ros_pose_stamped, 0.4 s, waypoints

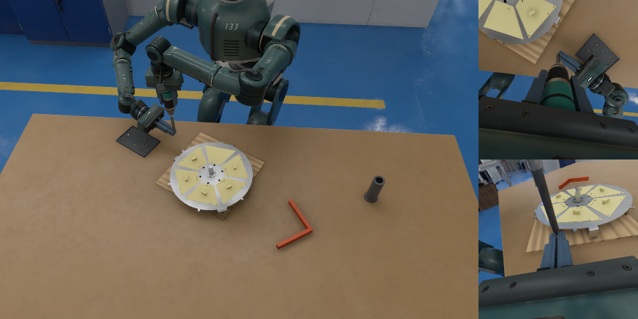R 404 -20 77, -8 97 -24, 100 9 0, 1. L 403 -8 241, 1 0 -100, 42 -91 0, 36. Base. Camera 1065 728 1173, -50 -34 -80, -56 83 0
right_pose: {position: {x: 0.4036, y: -0.0202, z: 0.0770}, orientation: {x: -0.531, y: -0.580, z: -0.419, w: 0.454}}
right_gripper: {position: 0.0014}
left_pose: {position: {x: 0.4030, y: -0.0077, z: 0.2415}, orientation: {x: 0.977, y: 0.214, z: 0.004, w: 0.001}}
left_gripper: {position: 0.0362}
base: {forward: 0.0000, left: 0.0000, turn_left: 0.000}

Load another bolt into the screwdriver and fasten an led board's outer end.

right_pose: {position: {x: 0.4042, y: -0.0208, z: 0.0775}, orientation: {x: -0.530, y: -0.584, z: -0.419, w: 0.451}}
right_gripper: {position: 0.0000}
left_pose: {position: {x: 0.4023, y: -0.0080, z: 0.2425}, orientation: {x: 0.998, y: 0.057, z: 0.003, w: 0.002}}
left_gripper: {position: 0.0224}
base: {forward: -0.0001, left: 0.0000, turn_left: -0.001}
